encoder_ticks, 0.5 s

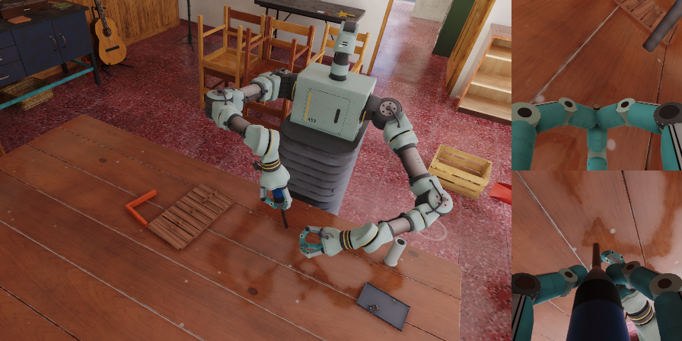R joints 96 18 -88 83 -103 95 91, 524 15 211, -7 30 -95, -57 77 29, 21, tips 0 -18 146, 17 9 146, -17 8 146. L joints 51 47 -65 93 -81 53 -108, 521 111 56, 15 -84 -53, -44 -53 72, 0, tips 0 8 131, 7 -4 131, -7 -3 131. Torso joints 315. Base. Camera 1289 244 997, -71 -30 -64, -45 89 8
3137,2248,1045,2997,873,3132,3086,21,0,-18,146,17,9,146,-17,8,146,2623,2587,1305,3104,1123,2652,820,0,0,8,131,7,-4,131,-7,-3,131,315,0,0,2048

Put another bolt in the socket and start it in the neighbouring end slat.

3138,2248,1045,2997,873,3132,3087,6,-2,1,136,-11,-4,128,11,-8,126,2565,2527,1357,3120,1137,2594,515,0,0,7,131,4,-3,130,-4,-3,130,316,0,0,2048
